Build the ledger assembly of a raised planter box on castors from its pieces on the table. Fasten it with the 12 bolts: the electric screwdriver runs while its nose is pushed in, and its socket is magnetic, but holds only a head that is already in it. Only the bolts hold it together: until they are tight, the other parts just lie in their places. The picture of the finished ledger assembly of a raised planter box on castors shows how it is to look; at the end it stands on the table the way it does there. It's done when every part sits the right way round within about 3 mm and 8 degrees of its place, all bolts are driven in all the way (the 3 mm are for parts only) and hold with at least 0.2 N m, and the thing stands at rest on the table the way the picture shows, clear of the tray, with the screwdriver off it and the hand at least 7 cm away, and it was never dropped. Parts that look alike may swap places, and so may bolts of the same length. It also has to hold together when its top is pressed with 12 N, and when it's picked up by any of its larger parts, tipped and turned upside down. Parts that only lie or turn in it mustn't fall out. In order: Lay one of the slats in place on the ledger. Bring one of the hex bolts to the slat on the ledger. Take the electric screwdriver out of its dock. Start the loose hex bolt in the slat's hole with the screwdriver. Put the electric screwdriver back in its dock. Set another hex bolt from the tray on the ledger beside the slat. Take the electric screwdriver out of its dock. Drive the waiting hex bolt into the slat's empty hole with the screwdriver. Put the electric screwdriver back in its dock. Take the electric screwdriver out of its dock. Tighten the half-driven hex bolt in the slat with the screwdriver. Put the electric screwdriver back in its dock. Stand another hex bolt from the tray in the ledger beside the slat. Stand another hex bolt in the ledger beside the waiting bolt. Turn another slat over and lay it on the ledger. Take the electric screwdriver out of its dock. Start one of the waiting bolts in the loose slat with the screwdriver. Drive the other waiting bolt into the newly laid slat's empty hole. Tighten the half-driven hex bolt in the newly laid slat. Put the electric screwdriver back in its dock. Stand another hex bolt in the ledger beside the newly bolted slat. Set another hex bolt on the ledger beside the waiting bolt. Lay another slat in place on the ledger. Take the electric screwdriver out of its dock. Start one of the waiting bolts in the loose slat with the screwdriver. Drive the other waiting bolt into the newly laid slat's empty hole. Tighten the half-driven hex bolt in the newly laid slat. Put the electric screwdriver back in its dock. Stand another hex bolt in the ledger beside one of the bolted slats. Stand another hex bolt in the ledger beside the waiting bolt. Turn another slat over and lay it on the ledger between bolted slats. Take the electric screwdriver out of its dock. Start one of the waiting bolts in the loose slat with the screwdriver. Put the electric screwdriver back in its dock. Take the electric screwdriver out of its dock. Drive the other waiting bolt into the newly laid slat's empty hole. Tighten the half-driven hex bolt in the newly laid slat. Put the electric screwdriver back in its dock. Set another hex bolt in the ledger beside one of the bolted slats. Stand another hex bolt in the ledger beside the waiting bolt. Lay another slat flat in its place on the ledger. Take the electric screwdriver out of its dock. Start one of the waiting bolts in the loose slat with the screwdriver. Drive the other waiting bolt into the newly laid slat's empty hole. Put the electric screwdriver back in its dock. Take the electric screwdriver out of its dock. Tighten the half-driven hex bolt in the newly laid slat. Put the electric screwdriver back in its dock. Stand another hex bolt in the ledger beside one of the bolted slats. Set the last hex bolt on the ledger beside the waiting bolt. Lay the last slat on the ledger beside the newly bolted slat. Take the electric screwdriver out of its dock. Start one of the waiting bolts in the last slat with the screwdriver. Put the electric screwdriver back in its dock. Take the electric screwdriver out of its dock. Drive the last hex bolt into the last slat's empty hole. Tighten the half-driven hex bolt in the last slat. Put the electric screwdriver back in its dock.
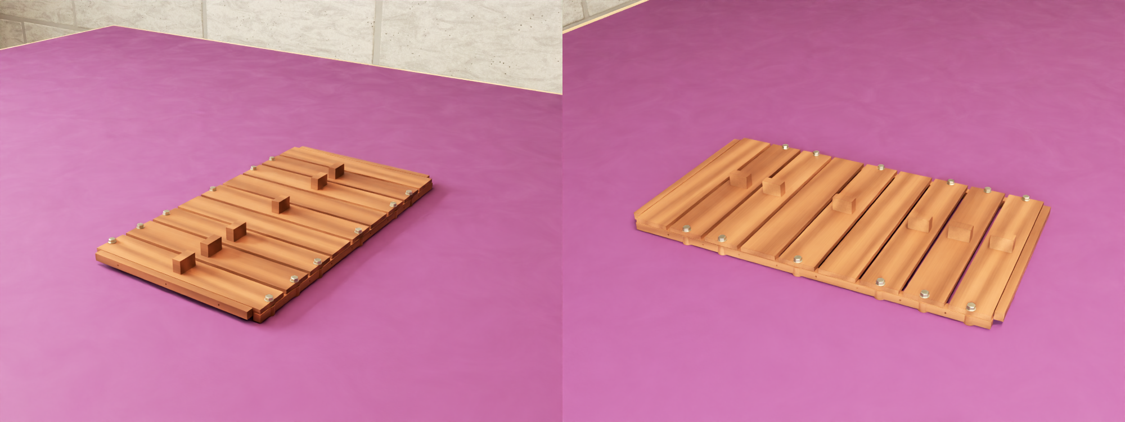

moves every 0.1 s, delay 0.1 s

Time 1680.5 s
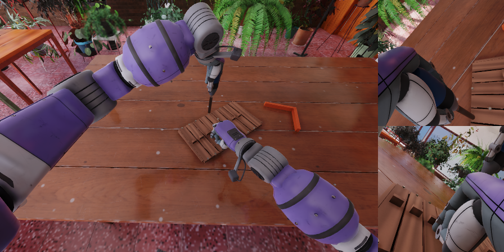C550 R526609337475584548460446574000t521544581i518547624m506544574r490540566e593583236 L523573364497600497459496409027t516473623i522429625m504431624r488432622e450547317 E517550

L514501497500501499500
L505499499
L500499500
hold
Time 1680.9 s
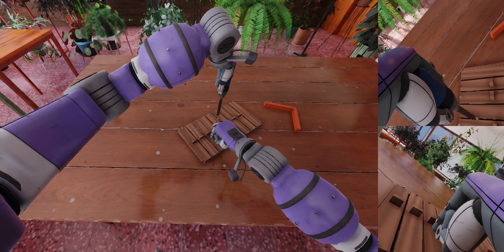C550 R526609337474584548460446574000t521544581i518547624m506544574r490540566e593583236 L532574363497600496456496410027t516473623i522429625m504432624r488432622e455548317 E517550

Lt504470488
hold
L500499500
L500501500
L501503499
L501504499
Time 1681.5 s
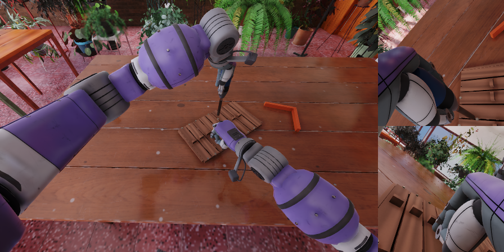C550 R526609337474584548460446574000t521544581i518547624m506544574r490540566e594583236 L532575363498600497456496410027t516473623i522429625m504432624r488432622e455548317 E517550

L501503499
L501503499
L501503499
L500503499
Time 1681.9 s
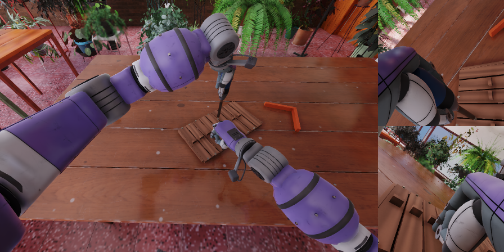C550 R526609337475584548460446574000t521544581i518547624m506544574r490540566e594583236 L533577362498600497456496410027t516473623i522429625m504432624r488432622e455549316 E517550

L500504499
L500504499
L501504500
L501503500
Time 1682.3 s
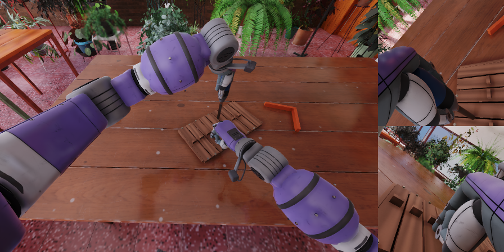C550 R526609337474584548460446574000t521544581i518547624m506544574r490540566e594583236 L533579362498600497456496410027t516473623i522429625m504432624r488432622e455550316 E517550

L500503500
L500499500i498519495
hold
L500499500
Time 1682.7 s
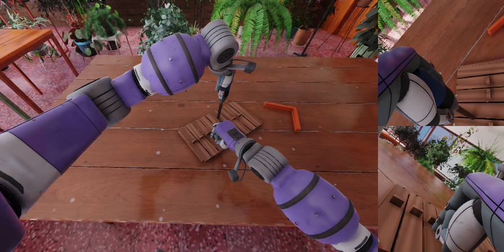C550 R526609337475584548460446574000t521544581i518547624m506544574r490540566e594583237 L533579362498600497456496410027t516473623i521429625m504432624r488432622e455550316 E517550

hold
hold
hold
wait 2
L500498500
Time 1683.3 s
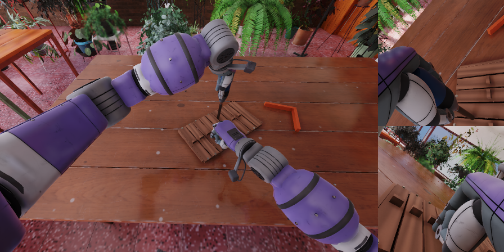C550 R526609337474584548460446574000t521544581i518547624m506544574r490540566e594583236 L533579362498600497456496410028t516473623i520429625m504432624r488432622e455550316 E517550

hold
L500498499t503470488
hold
L499499499
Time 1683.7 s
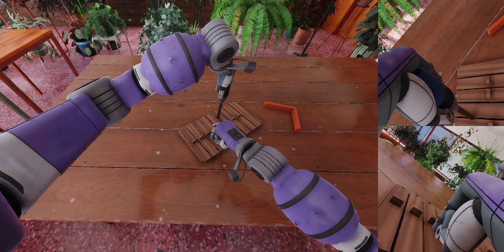C550 R526609337474584548460446574000t521544581i518547624m506544574r490540566e594583236 L533579362498600497456496410028t516473623i520429625m504432624r488432622e455550316 E517550

L499500500
L500502500
L500504500
L500506500
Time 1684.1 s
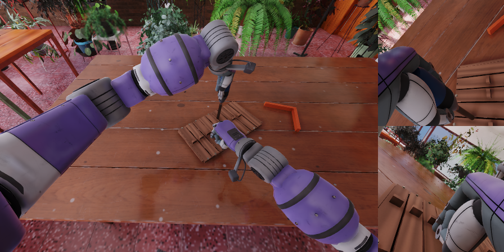C550 R526609337474584548460446574000t521544581i518547624m506544574r490540566e594583236 L533579362498600497456496410027t516473623i520429625m504432624r488432622e455551316 E517550

L500507500
hold
Lt502470488
L499504499
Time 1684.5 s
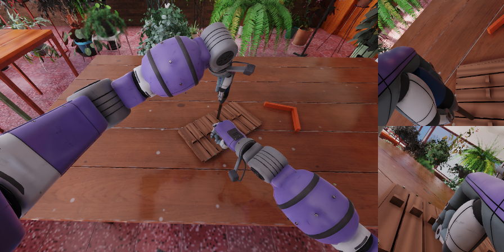C550 R526609337475584548460446574000t521544581i518547624m506544574r490540566e594583237 L533580362498600497456497410027t516473623i520429625m504432624r488432622e455551316 E517550

hold
L500504499
L500502499
L500499500
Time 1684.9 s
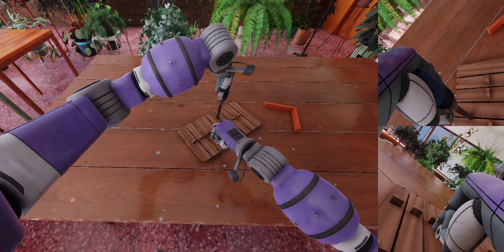C550 R526609337474584548460446574000t521544581i518547624m506544574r490540566e594583237 L533580362498600497456497410027t515473623i520429625m504432624r488432622e455551316 E517550

L499497500
L499496500
L500493500
L500489501m501507497
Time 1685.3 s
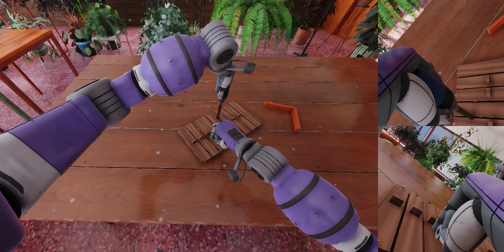C550 R526609337474584548460446574000t521544581i518547624m506544574r490540566e594583236 L533579362498600497456496410028t515473623i520429625m504431624r488432622e455551315 E517550

L499488502
L499488503
L500490503
hold
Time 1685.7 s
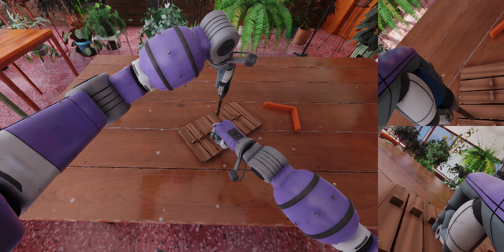C550 R526609337474584548460446574000t521544581i518547624m506544574r490540566e594583236 L532575363498600497456496410028t515473623i520429625m504431624r488432622e455549316 E517550

hold
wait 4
L500498500
L502495504
L505492510
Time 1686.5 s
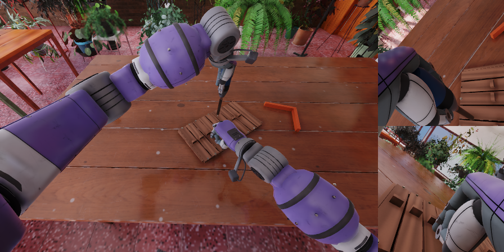C550 R526609337474584548460446574000t521544581i518547624m506544574r490540566e594583236 L533574363498600497456496410028t515473623i520429625m504431624r488432622e456548317 E517550

L511494521
L516498530
L518501534m500507498
L517502533500500499500
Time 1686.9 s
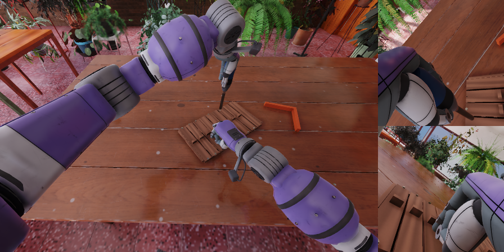C550 R526609337475584548460446574000t521544581i518547624m506544574r490540566e594583237 L536572370498600496456496410028t515473623i520429625m504431624r488432622e463544317 E517550

L514500527
L510499519
L506498511
hold
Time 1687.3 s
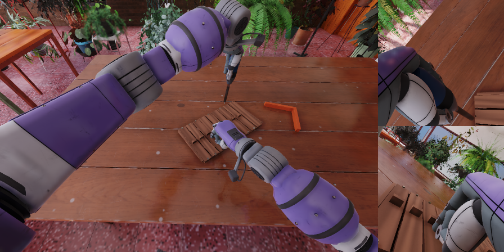C550 R526609337475584548460446574000t521544581i518547624m506544574r490540566e593583236 L543573383498600495456495411027t515473623i520429625m504431624r488432622e476538316 E517550

hold
hold
hold
hold
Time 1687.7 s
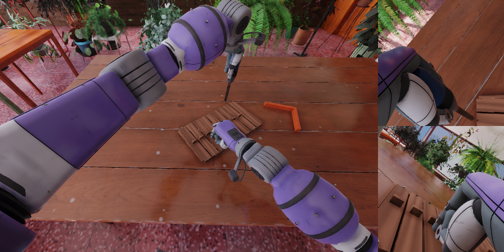C550 R526609337474584548460446574000t521544581i518547624m506544574r490540566e594583236 L543573384498600496456496410027t515473623i520429625m504431624r488432622e477537316 E517550

L500501499
L501502498
L502503498
L503503498
L502503498
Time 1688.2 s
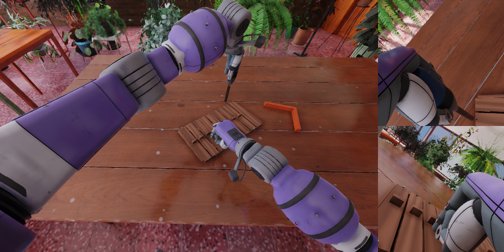C550 R526609337474584548460446574000t521544581i518547624m506544574r490540566e594583236 L544574383498600496456496410027t515473623i520429625m504431624r488432622e477538316 E517550

L501503499
L500503499
L501504499
L501504500
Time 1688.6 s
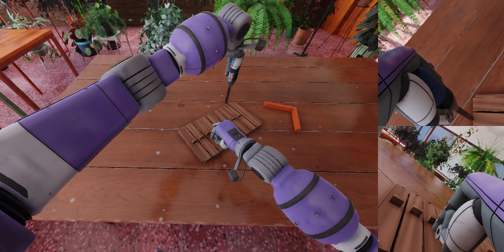C550 R526609337475584548460446574000t521544581i518547624m506544574r490540566e594583236 L544576383498600496456496410027t515473623i520429625m504431624r488432622e477539316 E517550

L500504500
L500504500
L500504500
L500502500
